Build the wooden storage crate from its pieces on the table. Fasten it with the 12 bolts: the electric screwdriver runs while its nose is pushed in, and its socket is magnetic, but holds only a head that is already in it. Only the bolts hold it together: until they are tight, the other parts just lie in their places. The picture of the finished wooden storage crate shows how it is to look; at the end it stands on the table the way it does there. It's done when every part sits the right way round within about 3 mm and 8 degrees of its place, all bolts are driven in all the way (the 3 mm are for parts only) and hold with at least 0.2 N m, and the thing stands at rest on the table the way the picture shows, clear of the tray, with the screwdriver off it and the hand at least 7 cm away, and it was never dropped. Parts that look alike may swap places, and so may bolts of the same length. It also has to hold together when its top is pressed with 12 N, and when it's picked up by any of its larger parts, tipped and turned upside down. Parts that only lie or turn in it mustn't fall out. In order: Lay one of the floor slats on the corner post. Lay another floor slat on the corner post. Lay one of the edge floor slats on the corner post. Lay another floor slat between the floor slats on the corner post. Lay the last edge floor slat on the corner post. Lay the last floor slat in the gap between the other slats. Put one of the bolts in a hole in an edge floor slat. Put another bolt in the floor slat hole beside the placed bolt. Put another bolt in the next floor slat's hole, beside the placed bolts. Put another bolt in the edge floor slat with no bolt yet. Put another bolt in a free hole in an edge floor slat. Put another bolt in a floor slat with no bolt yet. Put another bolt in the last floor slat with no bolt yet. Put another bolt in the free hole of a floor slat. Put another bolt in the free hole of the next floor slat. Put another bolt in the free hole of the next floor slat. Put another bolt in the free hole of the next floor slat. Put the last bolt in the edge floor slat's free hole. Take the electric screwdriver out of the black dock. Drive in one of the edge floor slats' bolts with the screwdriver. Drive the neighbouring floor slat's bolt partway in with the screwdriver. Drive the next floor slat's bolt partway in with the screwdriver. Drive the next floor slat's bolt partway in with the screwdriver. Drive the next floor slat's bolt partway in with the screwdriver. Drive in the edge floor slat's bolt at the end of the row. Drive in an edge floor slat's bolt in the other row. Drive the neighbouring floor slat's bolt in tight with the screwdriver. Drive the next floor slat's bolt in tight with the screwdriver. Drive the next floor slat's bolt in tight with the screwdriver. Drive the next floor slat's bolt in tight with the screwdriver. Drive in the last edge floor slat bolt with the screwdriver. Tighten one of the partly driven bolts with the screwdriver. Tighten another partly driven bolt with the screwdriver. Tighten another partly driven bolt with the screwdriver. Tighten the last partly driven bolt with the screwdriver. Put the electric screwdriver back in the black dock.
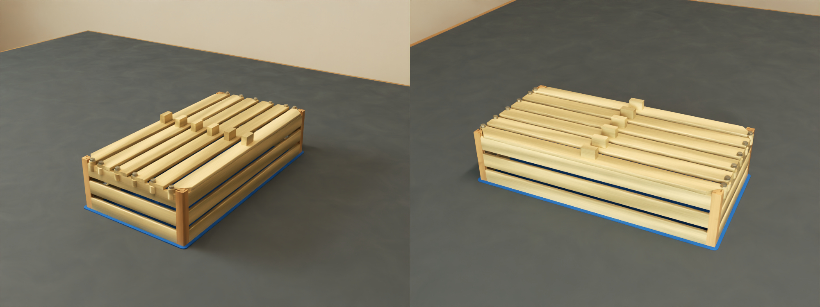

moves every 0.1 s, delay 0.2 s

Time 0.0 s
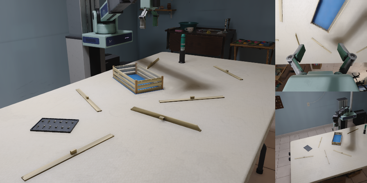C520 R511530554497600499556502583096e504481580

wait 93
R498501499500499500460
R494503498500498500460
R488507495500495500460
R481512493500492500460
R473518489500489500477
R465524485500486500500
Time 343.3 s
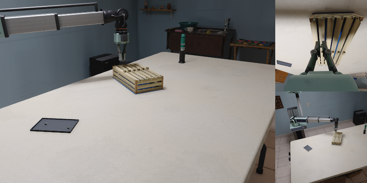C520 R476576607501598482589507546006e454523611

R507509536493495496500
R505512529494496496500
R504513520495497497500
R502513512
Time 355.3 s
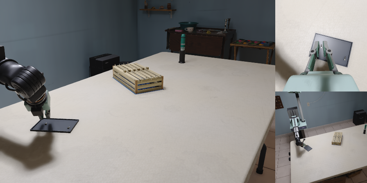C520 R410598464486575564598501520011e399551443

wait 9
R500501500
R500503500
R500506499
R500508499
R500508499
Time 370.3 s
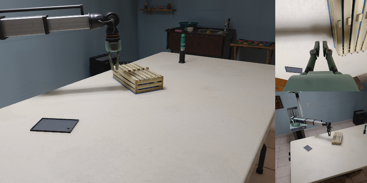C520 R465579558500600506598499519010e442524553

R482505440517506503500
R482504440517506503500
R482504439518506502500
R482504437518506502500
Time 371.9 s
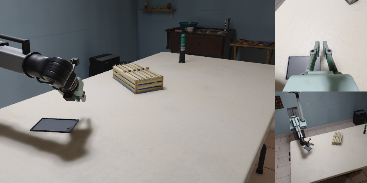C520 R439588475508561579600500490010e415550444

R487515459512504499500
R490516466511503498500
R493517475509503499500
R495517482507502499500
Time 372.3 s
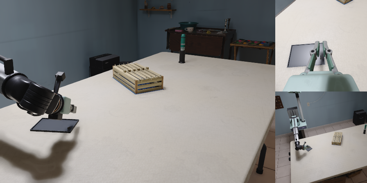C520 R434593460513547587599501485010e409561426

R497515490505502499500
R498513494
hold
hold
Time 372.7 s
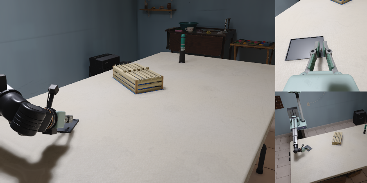C520 R432599455516541590598500483010e407569421

hold
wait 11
R500503500
R500505500
R500507500
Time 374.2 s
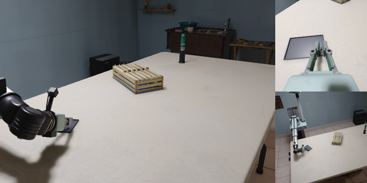C520 R432600455516541590598500482010e407570420

R500507500
R500507500
R499506500
R499505500
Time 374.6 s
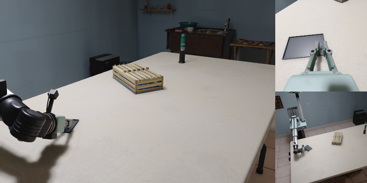C520 R432602455516541590598500482010e407572420

hold
R499502500
R497501500
hold
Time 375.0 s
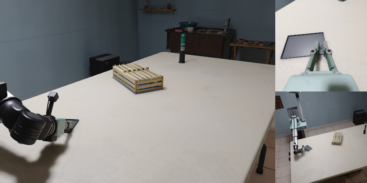C520 R432604455516541590598500482010e406573420

R496500500
R497500501
R497500501
hold
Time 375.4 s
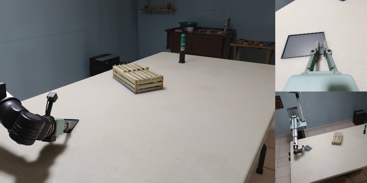C520 R431604455516541590598500482010e405573421

hold
hold
hold
hold
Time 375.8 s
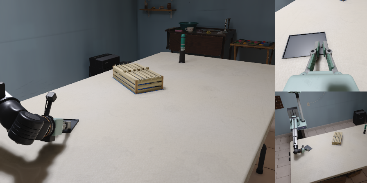C520 R430604455516541590598500482010e405573421

hold
hold
hold
hold
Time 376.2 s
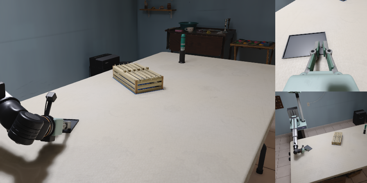C520 R430604455516541590598500482010e405573421

hold
hold
hold
R500500500500501500500
R500500500500504500500
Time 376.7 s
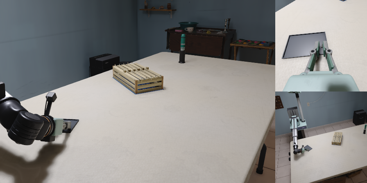C520 R430604455516541590598500482010e405573421

R500500501500508500500
R500500501500511500500
R500500501500512500500
R500501500500509500500
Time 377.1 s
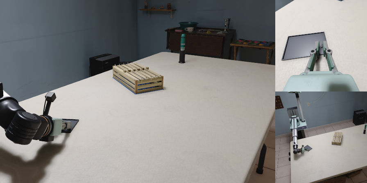C520 R430604456522541589597500475010e402573422

R500502500
R500503500
hold
hold
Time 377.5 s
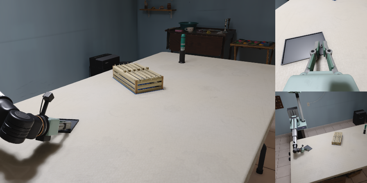C520 R430604456529541587595500468010e398573423

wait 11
R500500500500500500495
R500500500500500500495
R500500500500500500495
R500501500500500500494
hold
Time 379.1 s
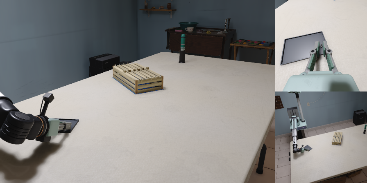C520 R430604456529541587595500468000e398573423

hold
R500498500
hold
hold
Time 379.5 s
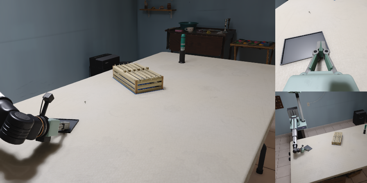C520 R430605456529541587595500468000e398573423

R500501500
R500500500
hold
hold
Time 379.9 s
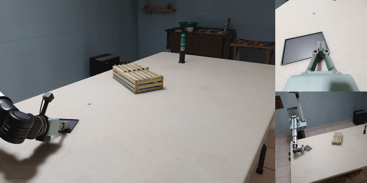C520 R430604456529541587595500468000e398573423

hold
hold
hold
hold
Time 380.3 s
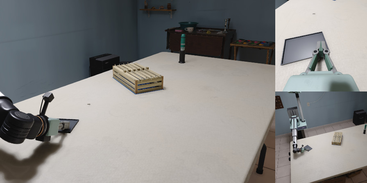C520 R430604456529541587595500468000e398573423

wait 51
R500499500
R500495500
R500490501
R500484501498498501500
R500480503496496501514
R501479506493492502512
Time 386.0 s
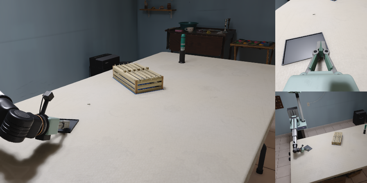C520 R430602456529541587595500468000e398570424

R502480512491489502500
R504483518488485503500
R506485524487483503500
R506489527486482502500
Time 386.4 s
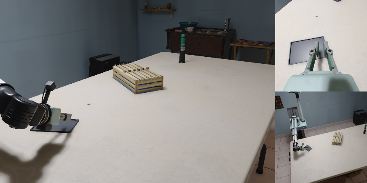C520 R431595459520549585597500477012e404560428

R506492529487482501500
R506493531487481500500
R507495532487481500500
R507496533488481499500
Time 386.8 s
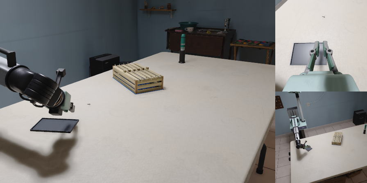C520 R433591467501562578600500498012e415551439

R506497533489480499500
R506498534489480498500
R506498535490479498500
R506499535491479497500
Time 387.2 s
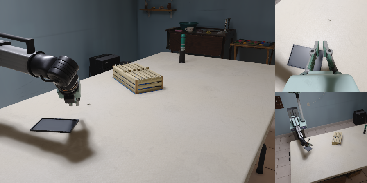C520 R436589478485573567598501521012e425545455

R506500535492479497500
R506501536493479496500
R507502537494478496500
R507504537495479497500
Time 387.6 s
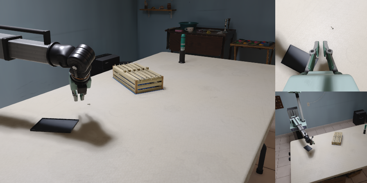C520 R439589489473580553590501544012e432541472

R507507535496479497500
R506509532497481498500
R505510528498482498500
R504512523499485499500
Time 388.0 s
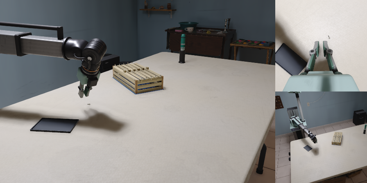C520 R442590501464584540576501565012e439541489

R503513518499487499500
R502514512499489499500
R502513508500491499500
R501511504500493500500
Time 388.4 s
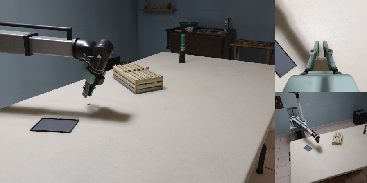C520 R444595508459585532563502578012e442545498

R500509502
R500506501500498500500
hold
R500501500
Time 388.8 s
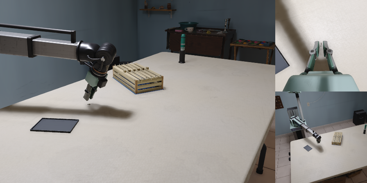C520 R445598510456585528557502582012e444547500

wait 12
R500501500
R500504500500499500500
R500506500
R500508500
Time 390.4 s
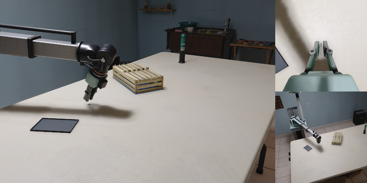C520 R445599510457586528556501583012e444548500

R499508500
R499507500
R499506500
R500505500
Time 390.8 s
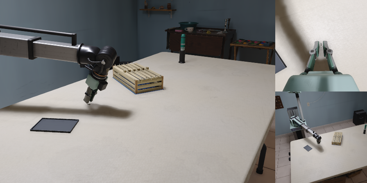C520 R445602510456586528555501583012e444550501

R500504500
R500504500
R500503501
R500502501500500500488
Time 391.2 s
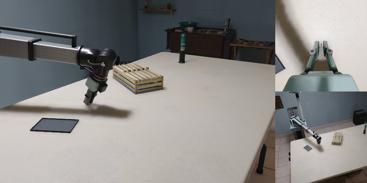C520 R444603510456586528555501583012e444552501

hold
hold
hold
hold
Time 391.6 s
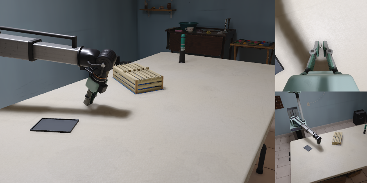C520 R444604510456586528555501583006e444552501

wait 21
R500496500
R500491499
R500486500500502500500
R500484501500506500500
R501486504500511500500
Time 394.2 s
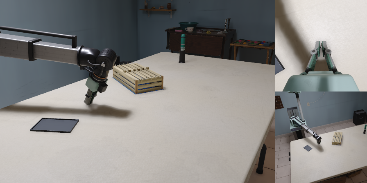C520 R444602510456586528556501583006e443550501

R502489508500515500500
R503492512500518500500
R504493515500521500500
R504494516500522500500
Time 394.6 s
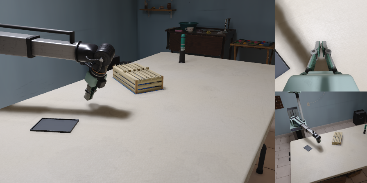C520 R444598512460586533566502575006e441546500

R505495517501523500500
R505496518501523500500
R506497519501523500500
R505498519500523500500
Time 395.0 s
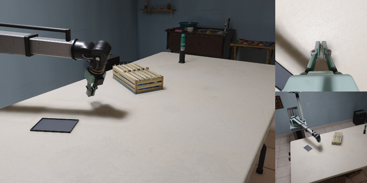C520 R445596518470586542583502556006e437545501

R505498519500523500500
R504498519500523500500
R504499519500523499500
R504500519500523499500
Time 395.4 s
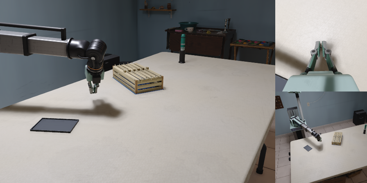C520 R446595525482585549595502531006e432544504

R504500519500523500500
R504500519500523500500
R504500519500523500500
R504501519500523499500
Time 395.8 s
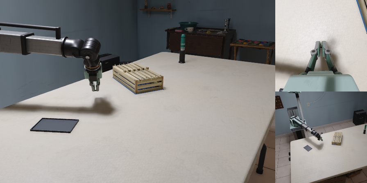C520 R447595533496586552600502504006e426544509

R505501520500523499500
R505502520500523500500
R505502520500523500500
R505502519500523500500
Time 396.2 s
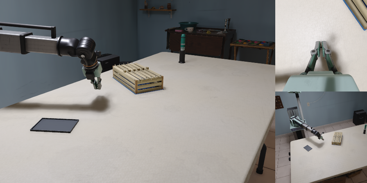C520 R448595540511586551597501477006e419544515

R505503518500522499500
R505504517500520499500
R504505515500518500500
R503506513500516500500
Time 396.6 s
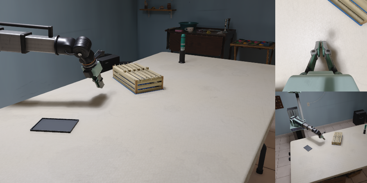C520 R450596548524586546588502452006e414545523

R502506510500514500500
R501507507500512500500
R501506504500510500500
R501506502500507500500
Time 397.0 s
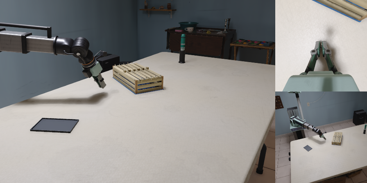C520 R451598553532586541577502436006e411547529

R500506501500505500500
R500505500
hold
hold
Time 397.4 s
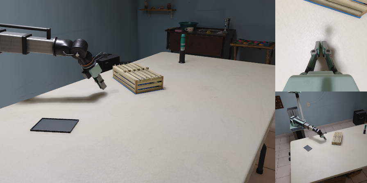C520 R452600554535586538572502430006e410548531

R500500500
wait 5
R500502500
R500504500
R500506501
R500506501
